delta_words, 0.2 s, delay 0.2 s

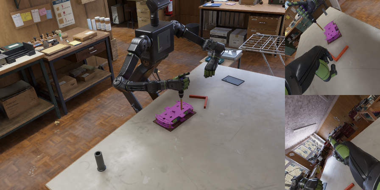R 212 701 1329, 81 -5 58, 57 -8 -82, 0, tips 66 95 80, 22 42 74, 5 40 73, -12 38 72, -28 41 73. L 398 862 1597, -2 100 2, 63 0 77, 4, tips 18 -33 106, 18 -61 107, 7 -43 74, -10 -40 66, -21 -39 60. Base. Camera 1759, -5 52 85, 100 9 0

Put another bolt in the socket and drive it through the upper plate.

R down 22 near 4 tipleft 1t499500499i500501495m500501495r500501496l500500499 L down 4 away 2 tipnear 1 cw 1 tipright 1 open 1t500500500i500500500m500500500l500500500 B500500500
